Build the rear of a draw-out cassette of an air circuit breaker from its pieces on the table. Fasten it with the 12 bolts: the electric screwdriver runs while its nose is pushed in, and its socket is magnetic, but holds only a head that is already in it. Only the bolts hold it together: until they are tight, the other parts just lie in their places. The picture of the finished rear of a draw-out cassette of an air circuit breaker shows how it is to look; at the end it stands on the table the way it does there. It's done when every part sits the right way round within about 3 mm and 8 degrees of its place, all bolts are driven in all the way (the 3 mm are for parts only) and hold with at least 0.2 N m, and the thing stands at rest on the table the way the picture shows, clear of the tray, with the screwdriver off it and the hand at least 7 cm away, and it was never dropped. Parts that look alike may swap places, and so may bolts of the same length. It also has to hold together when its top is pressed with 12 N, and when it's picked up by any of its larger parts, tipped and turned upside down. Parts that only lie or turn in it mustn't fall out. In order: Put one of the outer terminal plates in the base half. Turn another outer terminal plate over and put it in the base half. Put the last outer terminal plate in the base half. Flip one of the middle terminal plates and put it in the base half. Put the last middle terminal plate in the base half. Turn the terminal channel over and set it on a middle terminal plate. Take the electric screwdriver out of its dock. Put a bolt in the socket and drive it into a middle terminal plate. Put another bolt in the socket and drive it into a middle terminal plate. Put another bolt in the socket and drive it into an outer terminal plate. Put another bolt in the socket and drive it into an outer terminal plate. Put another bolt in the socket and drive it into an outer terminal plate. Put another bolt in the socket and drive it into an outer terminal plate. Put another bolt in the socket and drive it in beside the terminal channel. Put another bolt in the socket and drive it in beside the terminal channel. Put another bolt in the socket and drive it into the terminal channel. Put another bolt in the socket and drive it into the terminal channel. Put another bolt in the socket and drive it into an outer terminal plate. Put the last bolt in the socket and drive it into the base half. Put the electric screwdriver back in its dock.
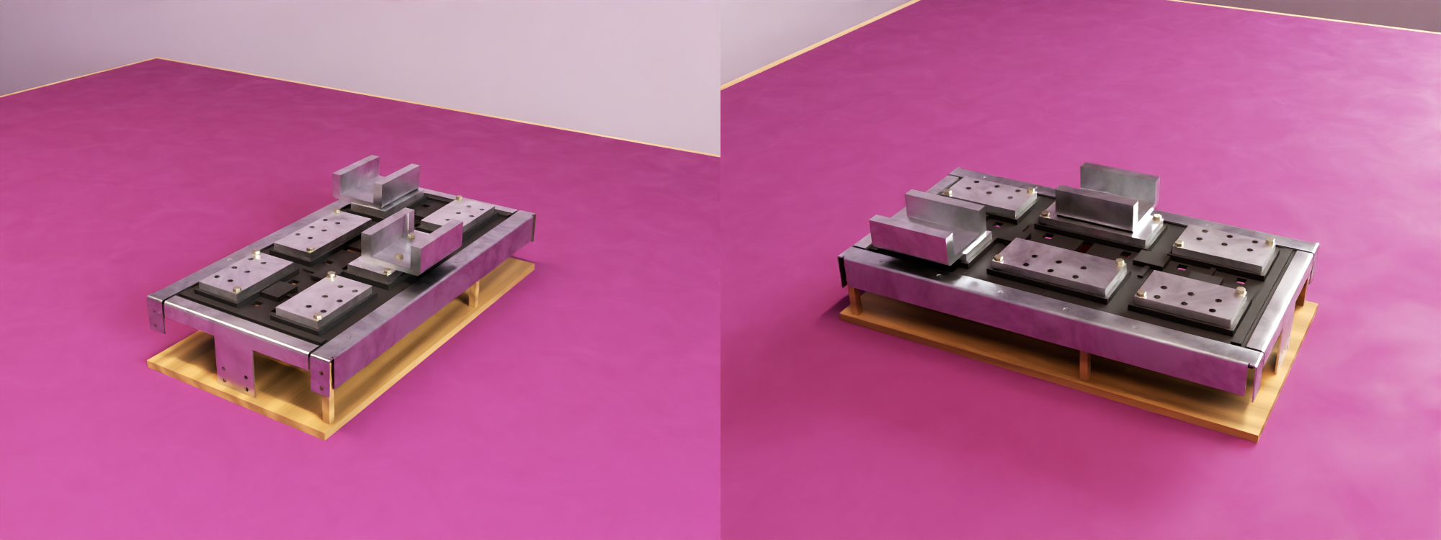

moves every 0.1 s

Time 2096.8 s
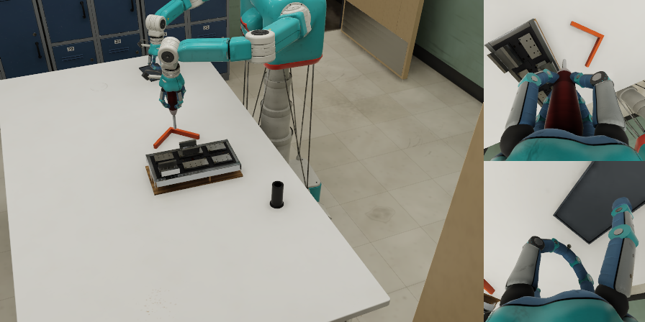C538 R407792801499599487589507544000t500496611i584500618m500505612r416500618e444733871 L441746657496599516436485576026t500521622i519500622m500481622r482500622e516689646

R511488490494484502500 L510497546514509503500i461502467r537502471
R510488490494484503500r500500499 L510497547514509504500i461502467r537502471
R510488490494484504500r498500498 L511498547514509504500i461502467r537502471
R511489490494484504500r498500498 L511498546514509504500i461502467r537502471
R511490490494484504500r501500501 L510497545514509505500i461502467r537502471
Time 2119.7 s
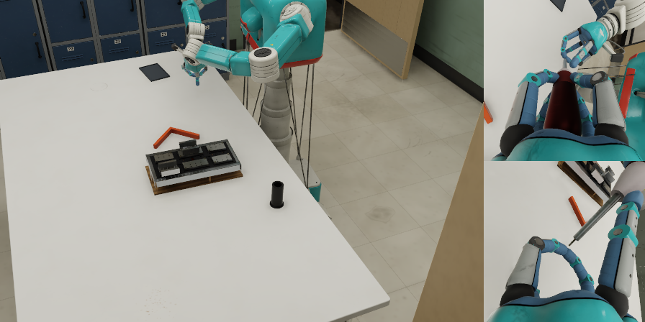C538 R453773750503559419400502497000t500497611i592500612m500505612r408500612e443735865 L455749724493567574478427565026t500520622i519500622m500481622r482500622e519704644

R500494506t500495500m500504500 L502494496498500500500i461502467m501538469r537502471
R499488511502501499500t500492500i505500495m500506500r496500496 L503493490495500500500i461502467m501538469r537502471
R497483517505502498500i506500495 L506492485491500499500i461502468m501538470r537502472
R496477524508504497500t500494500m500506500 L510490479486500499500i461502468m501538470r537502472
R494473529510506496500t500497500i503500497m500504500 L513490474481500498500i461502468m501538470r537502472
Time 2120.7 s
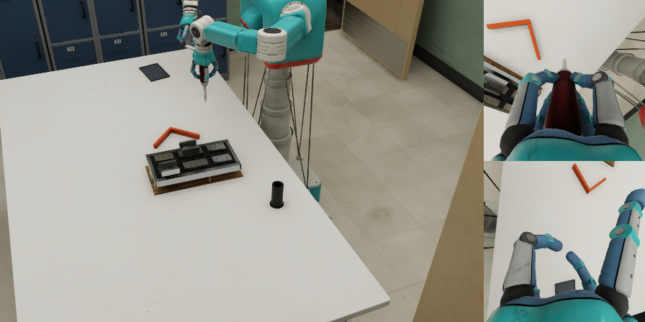C538 R445749777499581441402512518013t500487611i594500610m500513611r408500612e440707880 L466744698498599517475483595026t500520622i519500622m500481622r482500622e524686643

R490466536513507495500i503500497 L512495480482500498500i461502468m501538470r537502472
R489468535513507495500 L508495487488500499500i461502468m501538470r537502472
R489472535513507495500 L505496492493500499500i461502468m501538470r537502472
R489479536514508495500 Li461502468m501538470r537502472
R488487537514509496500 L501497500499500500500i461502468m501538470r537502472
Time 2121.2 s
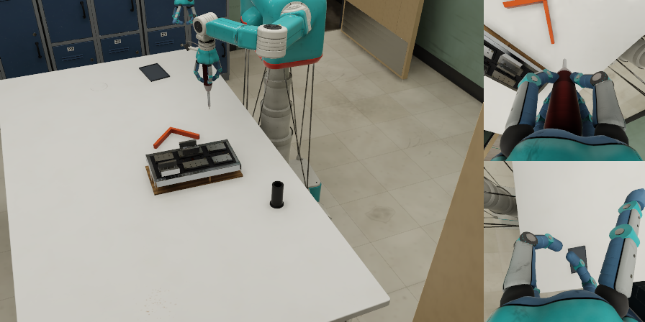C538 R439736798501593463408515535013t500487611i594500610m500513611r408500612e444691889 L469744692500600501475499597026t500520622i519500622m500481622r482500622e524683644

R488497537515510498500 Li461502468m501538470r537502472
R489506538515510498500 Li461502468m501538470r537502472
R489512539515511498500 Li461502468m501538470r537502472
R489514539515511499500 Li461502468m501538470r537502472
R491511534513509500500 Li461502468m501538470r537502472
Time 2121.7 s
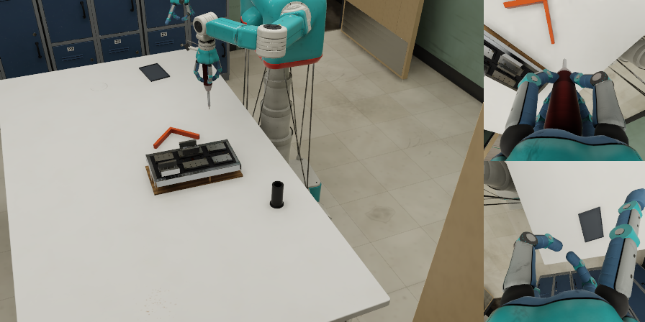C538 R433741819499599490417505556013t500487611i594500610m500513611r408500612e448687895 L469744692500600500475500597026t500520622i519500622m500481622r482500622e524683644

R494508527511507499500e504496504 Li461502468m501538470r537502472
R495505519508505499500 Li461502468m501538470r537502472
R497503511504503500500 Li461502468m501538470r537502472
Li461502468m501538470r537502472
Li461502468m501538470r537502472
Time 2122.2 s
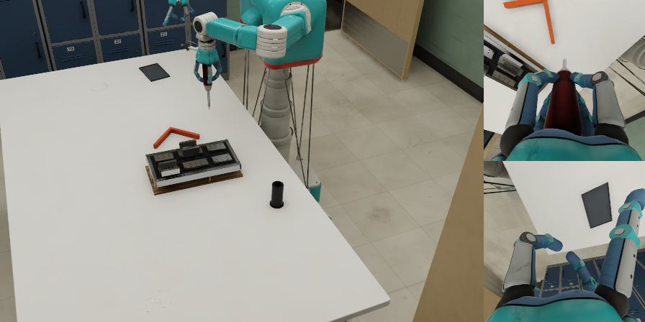C538 R431744827500600499421500561013t500487611i594500610m500513611r408500612e450686897 L469744692500600500475500597026t500520622i519500622m500481622r482500622e524683644

Li461502468m501538470r537502472
Li461502468m501538470r537502472
Li461502468m501538470r537502472
Li461502468m501538470r537502472
Li461502468m501538470r537502472
Li461502468m501538470r537502472
Li461502468m501538470r537502472
Li461502468m501538470r537502472
R501498501 L500498501i461502468m501538470r537502472 B500500496
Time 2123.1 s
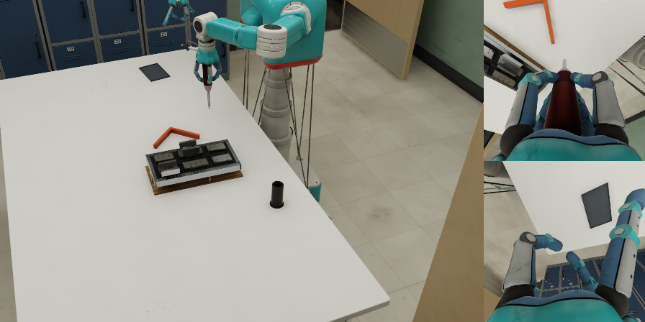C538 R431744826500600499421500561013t500487611i594500610m500513611r408500612e450686897 L469744692500600500475500597026t500520622i519500622m500481622r482500622e524683644

R502498504500501500500 L498498503500501500500i461502468m501538470r537502472 B500500490
R504498509500502500500 L494497506500502500500i461502468m501538470r537502471 B500500481
R506498513500503500500 L492497509500503500500i461502468m501538470r537502471 B500499473
R507499514500503500500 L491497510500504500500i461502468m501538470r537502472 B500499467
R506499513500503500500 L491498510499504500500i461502468m501538470r537502472 B500497461
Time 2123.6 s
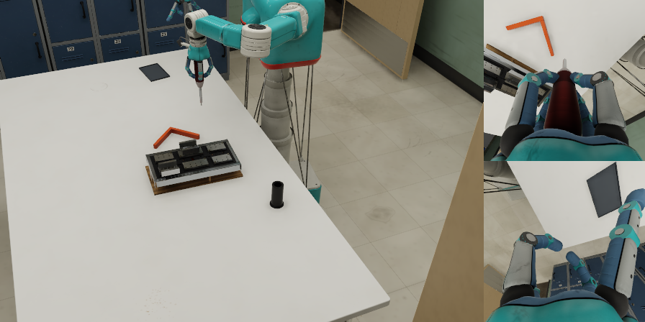C538 R436744838500600500428500570013t500487611i594500610m500513611r408500612e462686906 L460744700500600501486499599026t500520622i519500622m500481622r482500622e509684647

R505499512500503500500 L491498510499503500500i461502468m501538470r537502472 B500496455
R505499513500503500500 L491497511500502500500i461502468m501538470r537502471 B500495449
R506499513500503500500 L493497512500502501500i461502468m501538470r537502471e489498508 B500493444
R507498512500502500500 L495497512500503501500i461502468m501538470r537502472 B500491439
R507498511500502500500 L495497511500503500500i461502468m501538470r537502472 B500489435
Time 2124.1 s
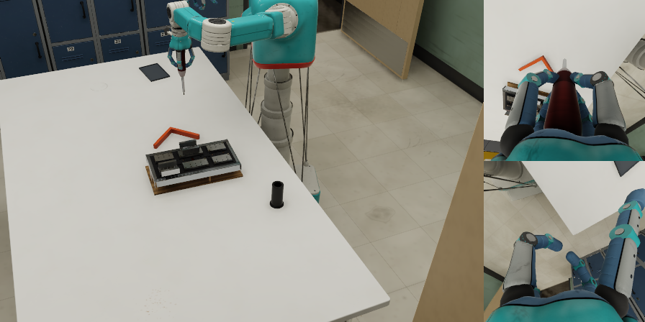C538 R453744861500600500448500585013t500487611i594500610m500513611r408500612e495684921 L441744722500600500511500599026t500520622i519500622m500481622r482500622e476684659

R507499511500502500500 L496498512500502500500i461502468m501538470r537502472 B501487430
R507499510500502500500 L497498513500502500500i461502468m501538470r537502472 B502485425
R507499510500502500500 L497497512500502500500i461502468m501538470r537502472 B502483423
R506498509500502500500 L499497510i461502468m501538470r537502472 B503480423
R505498507 L501498508i461502468m501538470r537502472 B504478422
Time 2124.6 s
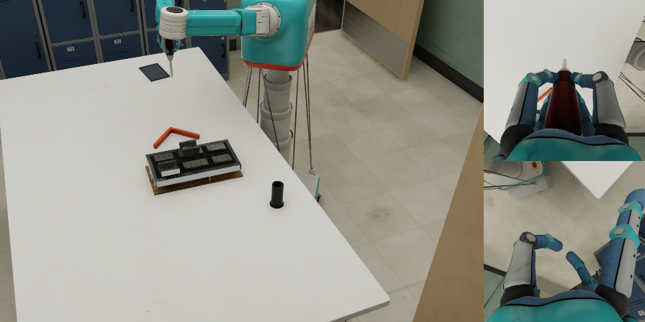C538 R483744885499600500478500598013t500487611i594500610m500513611r408500612e543682926 L426744757500600500542500591026t500520622i519500622m500481622r482500622e439685686

R504498506 L502498507i461502468m501538470r537502472 B504475425
R500499504 L503498503i461502468m501538470r537502472 B503473431
R498498503500499500500 L504498499i461502468m501538470r537502472 B503470430
R501498504 L504497501i461502468m501538470r537502472 B503468428
R503499506 L503497505i461502468m501538470r537502472 B503465433
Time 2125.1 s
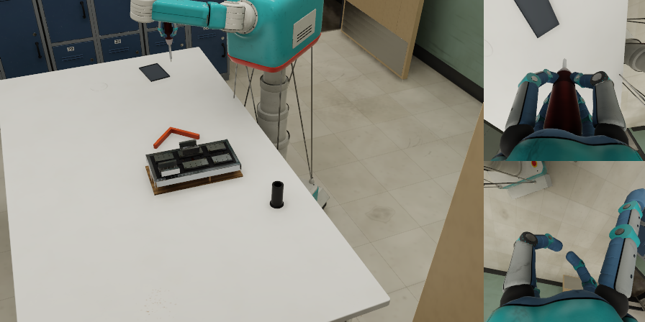C538 R516744898499600500509500600013t500487611i594500610m500513611r408500612e587682915 L423744794500600500569500572026t500520622i519500622m500481622r482500622e410685723

R500499504500499500500 L503498502500499500500i461502468m501538470r536502472 B502462438
R497498502 L504498497500498500500i461502468m501538470r536502472 B501460443
R495498503500498500500 L503498495500497500500i461502468m501538470r536502472 B501456450
R495499505500497500500 L502498495i461502468m501538470r536502472 B501454453
R496499505 L502497497500498500500i461502468m501538470r536502472 B500452456
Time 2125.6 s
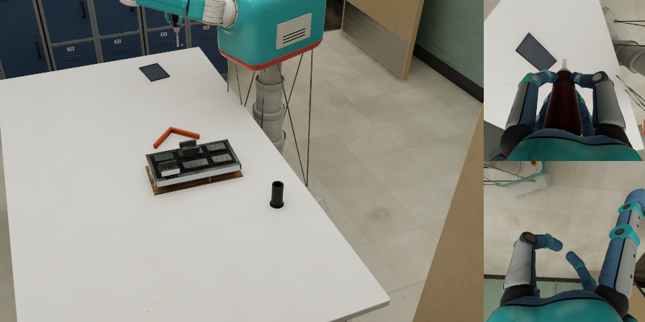C538 R545744902499600500534501594013t500487611i594500610m500513611r408500612e617682896 L429744824500600500585500553026t500520622i519500622m500481622r482500622e395685760

R497498503501498500500 L502497496501498500500i461502468m501538470r536502472 B500450462
R495498503501498500500 L501497493501498500500i461502468m501538470r536502472 B500448469
R492499504500497500500 L499498492500497500500i461502468m501538470r536502472 B499446476
R492499504500497500500 L499498493500497500500i461502468m501538470r536502472 B498444481
R493498503500497500500 L499497492500497500500i461502468m501538470r536502472 B497443486
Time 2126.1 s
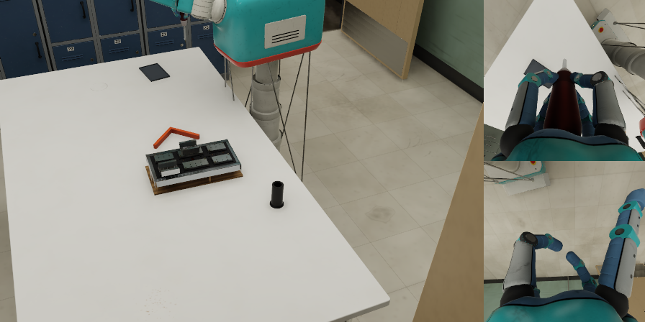C538 R560744902499600500546500589013t500487611i594500610m500513611r408500612e631684883 L435744841500600500591500541026t500520622i519500622m500481622r482500622e389685784

R494497503500498500500 L500497492500498500500i461502468m501538470r536502472 B497442490
R495498501500498500500 L500497493500498500500i461502468m501538470r536502472 B496441490
R498499501 L501497495i461502468m501538470r536502472 B496440497
R495499502500498500500 L498497494500498500500i461502468m501538470r536502472 B495439502
R494498501 L497497493500498500500i461502468m501538470r536502472 B488439503
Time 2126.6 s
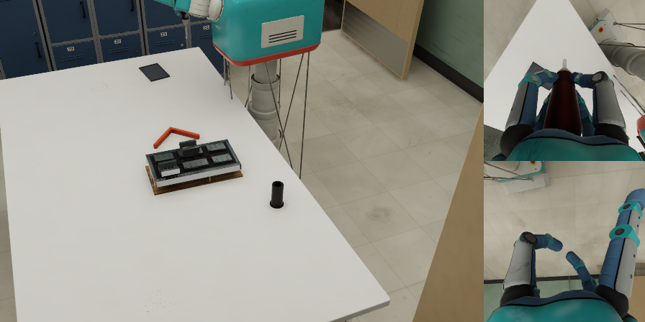C538 R560744903499600500546500589013t500487611i594500610m500513611r408500612e630685883 L435744841500600500591500542026t500520622i519500622m500481622r482500622e388684786

Li461502468m501538470r536502472 B479440497
R509497494501502500500 L506497501501502500500i461502468m501538470r536502472 B476443476
R518498493500504500500 L509497510500504500500i461502468m501538470r536502472 B484444474
R511500498 L504499512i461502468m501538470r536502472 B491444477
R500501503 L499499505i461502468m501538470r536502472 B495444493
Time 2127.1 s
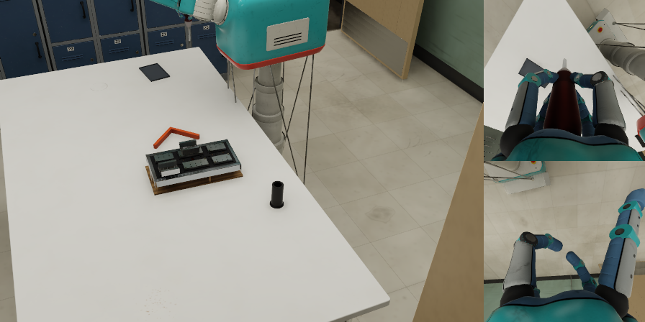C538 R568744896500600500549500587013t500487611i594500610m500513611r408500612e637684876 L441744838501600500592500539026t500520622i519500622m500481622r482500622e392685784

R482498503500496500500 L490497486500496500500i461502468m501538470r536502472e495494483 B496444520
R467496503501492500500e472505521 L483497470501492500500i461502468m501538470r536502472 B495443540
R464497503501492500500 L484498468501492500500i461502468m501538470r536502472 B493445539
R483498499 L493498485500497500500i461502468m501538470r536502472 B492449522
R501500498 L500496500i461502468m501538470r536502472 B493451529
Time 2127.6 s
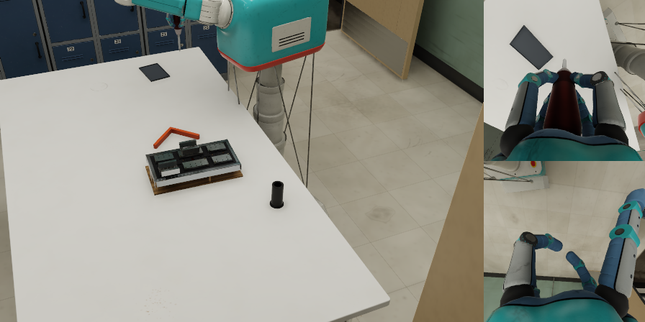C538 R541744900500600500528500596013t500487611i594500610m500513611r408500612e613686895 L430744815500600501581499559026t500520622i519500622m500481622r482500622e393683753

R497499497500499500500 L498496495500499500500i461502468m501538470r536502472 B494452545
R483497495500497500500 L493498483500497500500i461502468m501538470r536502472 B494454553
R479498495500497500500 L492499481500496500500i461502468m501538470r536502472 B493456558
R484499495500497500500 L496498485500497500500i461502468m501538470r536502472 B493458561
R490498494 L498497488i461502468m501538470r536502472 B494462557
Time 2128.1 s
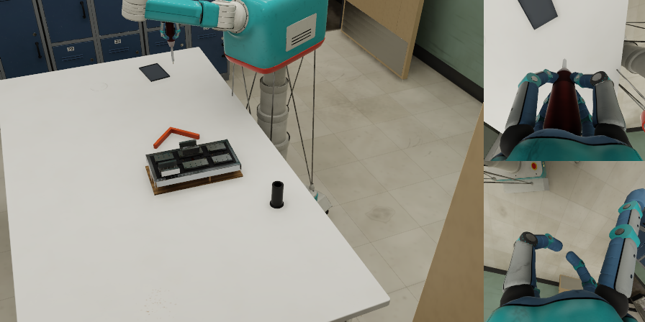C538 R507744895500600500499500600013t500487611i594500610m500513611r408500612e578687912 L426744781500600500560500580026t500520622i519500622m500481622r482500622e409683711

R494499494 L496497492i461502468m501538470r536502472 B495465560
R492499493500499500500 L496498491500499500500i461502468m501538470r536502472 B495467572
R488498490500497500500 L498497485500497500500i461502468m501538470r536502472 B495469577
R490498490 L500497485i461502468m501538470r536502472 B496473570
R497499495 L498498494i461502468m501538470r536502472 B497476566
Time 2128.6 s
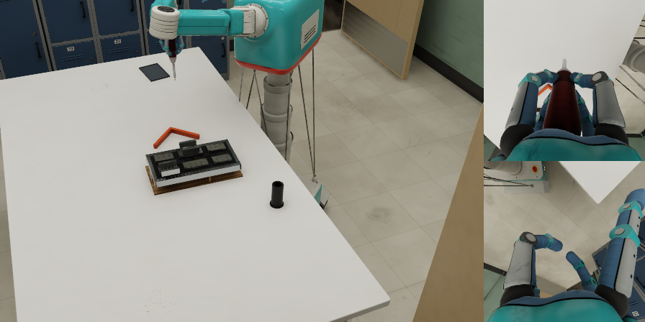C538 R476744878500600500469500595013t500487611i594500610m500513611r408500612e537688917 L432744745500600501534499594026t500520622i519500622m500481622r482500622e439682674

R499500497 L497498498i461502468m501538470r536502472 B498478574
R496498493 L499498492500499500500i461502468m501538470r536502472 B498480577
R496498491 L500498490i461502468m501538470r536502472 B499483572
R501498495 L499497496500501500500i461502468m501538470r536502472 B499486563
R505499502500502500500 L495497503499502500500i461502468m502538470r536502472 B500488561
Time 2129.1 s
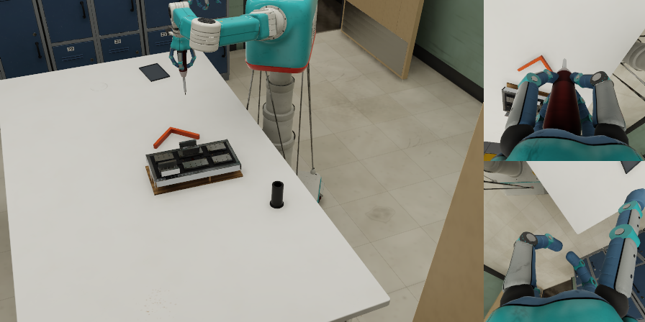C538 R453744857500600500445500584013t500487611i594500610m500513611r408500612e500689912 L445744717500600501508499600026t500520622i519500622m500481622r482500622e474682651

R506499502 L496497502i461502468m502538470r536502472 B501489557
R505498501500502500500 L496498501500502500500i461502468m502538470r536502472e497497503 B501491551
R505498503500502500500 L494498503500503500500i461502468m502538470r536502472 B502493543
R507499507499503500500 L492497507500503501500i461502468m502538470r536502472 B502495534
R508500510499504500500 L491497509500503501500i461502468m502538470r536502472 B502496528
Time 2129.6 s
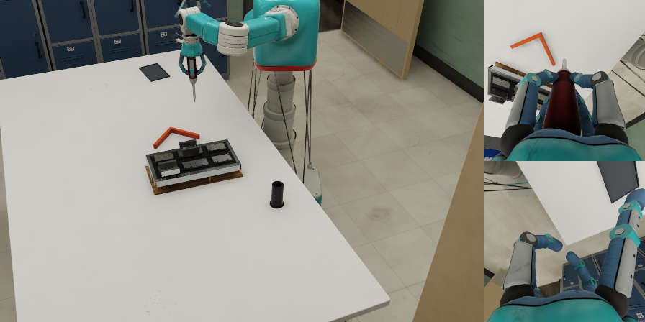C538 R445744844500600500435500576013t500487611i594500610m500513611r408500612e482688907 L455744705500600500495500600026t500520622i519500622m500481622r482500622e494681644

R509498509500504500500 L492497508500503500500i461502468m502538470r536502472 B503497518
R509498510500503500500 L491498508500504500500i461502468m502538470r536502472 B503498509
R509498511500503500500 L491497509500504500500i461502468m502538470r536502472
R509498509500503501500 L494497508500503500500i461502468m502538470r536502472
R507498506500502501500 L497497506500502501500i461502468m502538470r536502472
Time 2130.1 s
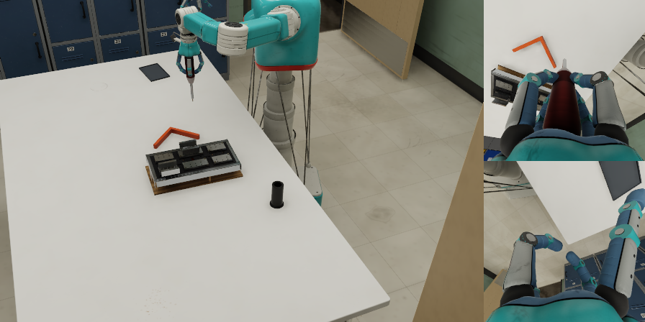C538 R446744847500600500438500578013t500487611i594500610m500513611r408500612e483687910 L452744707500600500498500600026t500520622i519500622m500481622r482500622e493683647

R503499503500501500500 L498498503i461502468m502538470r536502472
R502499502 L499498502500501500500i461502468m502538470r536502472
L500498501i461502468m502538470r536502472
Li461502468m502538470r536502472
Li461502468m502538470r536502472
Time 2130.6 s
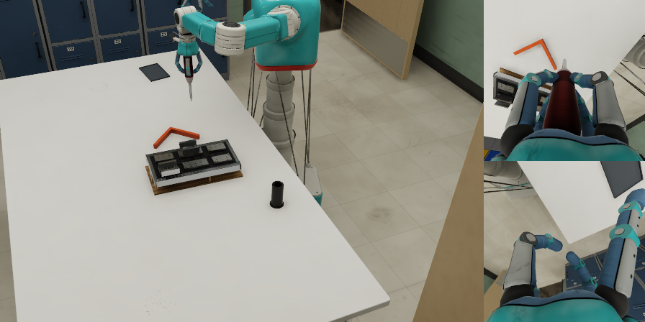C538 R447744847500600500438500579013t500487611i594500610m500513611r408500612e483687911 L451744708500600500500500600026t500520622i519500622m500481622r482500622e491683647

Li461502468m502538470r536501472
Li461502468m502538470r536501472 B500500500
Li461502468m502538470r536501472
Li461501468m502538470r536501472
Li461501468m502538470r536501472
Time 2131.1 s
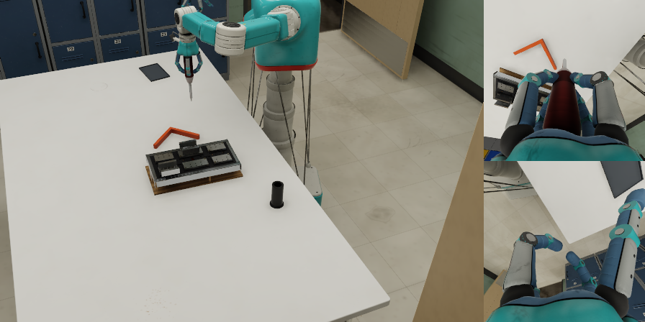C538 R447744847500600500438500579013t500487611i594500610m500513611r408500612e483687911 L451744708500600500500500600026t500520622i519500622m500481622r482500622e491683647

Li461501468m502538470r536501472
Li461501468m502538470r536501472
Li461501468m502538470r536501472
Li461501468m502538469r536501472
Li461501468m502538469r536501472
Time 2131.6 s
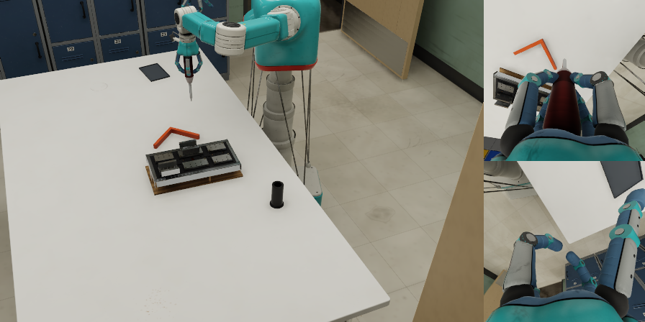C538 R447744847500600500438500579013t500487611i594500610m500513611r408500612e483687911 L451744708500600500500500600026t500520622i519500622m500481622r482500622e491683647

Li461501468m502538470r536501472
Li461501468m502538470r536501472
Li461501468m502538469r536501472
Li461501468m502538469r536501472
Li461501468m502538469r536501472
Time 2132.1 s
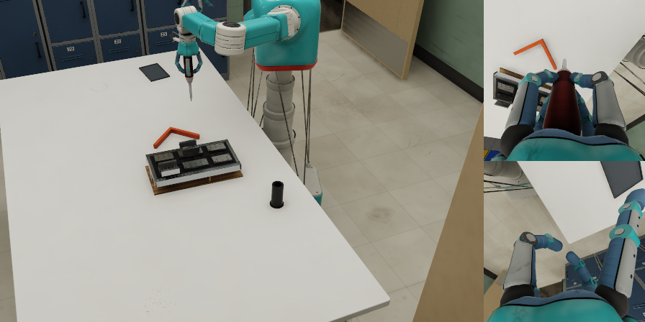C538 R447744847500600500438500579013t500487611i594500610m500513611r408500612e483687911 L451744707500600500500500600026t500520622i519500622m500481622r482500622e491683647

Li461501468m502538470r536501472
Li461501468m502538470r536501472
Li461501468m502538469r536501472
Li461501468m502538469r536501472
Li461501468m502538469r536501472
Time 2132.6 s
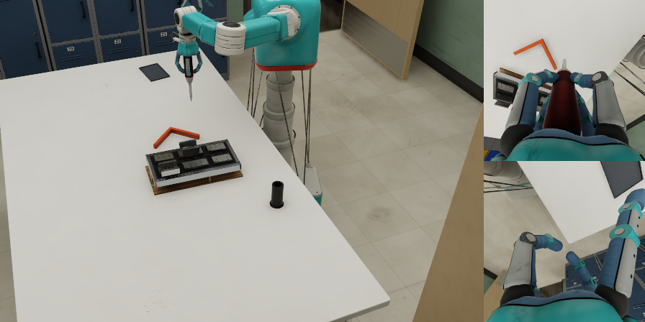C538 R447744847500600500438500579013t500487611i594500610m500513611r408500612e483687911 L451744708500600500500500600026t500520622i519500622m500481622r482500622e491683647

Li461501468m502538469r536501472
Li461501468m502538469r536501472
Li461501468m502538469r536501472
L500498498i461501468m502538469r536501472
L499498494500499500500i461501468m502538469r536501472
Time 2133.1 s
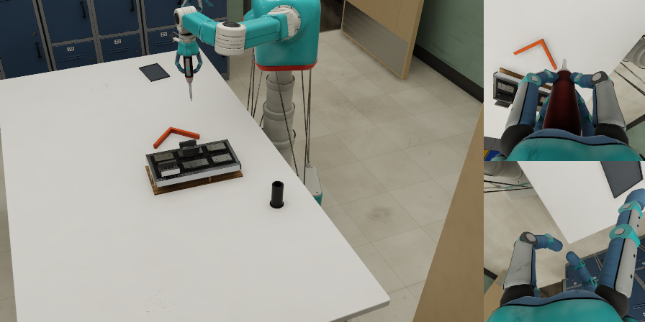C538 R447744847500600500438500579013t500487611i594500610m500513611r408500612e483687911 L451744707500600500500500600026t500520622i519500622m500481622r482500622e491683647

L497498487500497500500i461501468m502538469r536501472
L494498478500495500500i461501468m502538469r536501472
L491499469500494501500i461501468m502538469r536501472
L489500461500492501500i461501468m502538469r536501472
L489500456500491501500i461501468m502538469r536501472
